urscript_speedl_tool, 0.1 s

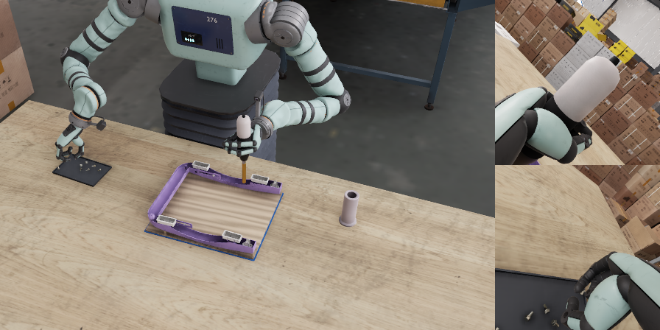R -514 1091 1319, 6 100 -4, -88 4 -48, 2, tips 15 29 90, 15 50 92, 5 36 62. L -48 902 1149, -93 -2 -37, -37 -3 93, 0, tips 12 -31 102, 17 -37 103, 4 -36 101. Base. Camera 1132, 0 64 77, 100 -1 0

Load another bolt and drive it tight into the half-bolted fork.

speedl(in_tool([0.000, -0.037, 0.008, 0.03, 0.02, 0.66]), a=5) # right
rq_move(249) # right
set_thumb([0.000, 0.000, 0.000]) # right
set_index([0.000, 0.000, 0.000]) # right
set_middle([0.000, 0.000, 0.000]) # right
speedl(in_tool([0.041, -0.022, 0.134, -0.11, -0.04, -0.05]), a=5) # left
rq_move(255) # left
set_thumb([0.000, 0.000, 0.000]) # left
set_index([0.000, 0.000, 0.000]) # left
set_middle([0.000, 0.000, 0.000]) # left
set_base([0.000, 0.000, 0.00])
